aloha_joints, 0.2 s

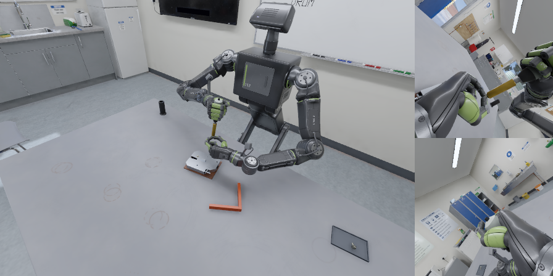R joints 48 35 -58 120 19 -15 123, 435 75 336, -12 99 4, 98 11 17, 0, tips 36 64 103, 19 35 73, 6 33 73, -9 30 68, -20 29 64. L joints 32 30 -48 84 141 -47 -3, 444 -10 163, -49 -86 11, -87 50 0, 0, tips 18 -38 106, 19 -52 107, 7 -45 62, -10 -43 56, -22 -42 51. Torso joints 383. Base. Camera 993 422 714, -60 -50 -63, -65 76 2
[0.565, 0.532, -0.835, 1.474, 2.469, -0.827, -0.054, 0.00, 0.018, -0.038, 0.106, 0.019, -0.052, 0.107, 0.007, -0.045, 0.062, -0.010, -0.043, 0.056, -0.022, -0.042, 0.051, 0.834, 0.606, -1.013, 2.095, 0.337, -0.264, 2.153, 0.00, 0.036, 0.064, 0.103, 0.019, 0.035, 0.073, 0.006, 0.033, 0.073, -0.009, 0.030, 0.068, -0.020, 0.029, 0.064, 0.383, 0.000, 0.000, 0.000]

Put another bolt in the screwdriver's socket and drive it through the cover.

[0.566, 0.533, -0.836, 1.475, 2.468, -0.826, -0.053, 0.00, 0.019, -0.046, 0.103, 0.022, -0.041, 0.098, 0.007, -0.045, 0.062, -0.011, -0.043, 0.056, -0.021, -0.042, 0.051, 0.823, 0.598, -1.002, 2.087, 0.335, -0.239, 2.154, 0.00, 0.034, 0.074, 0.097, 0.021, 0.042, 0.052, 0.005, 0.041, 0.054, -0.008, 0.042, 0.050, -0.022, 0.039, 0.047, 0.383, 0.000, 0.000, 0.000]
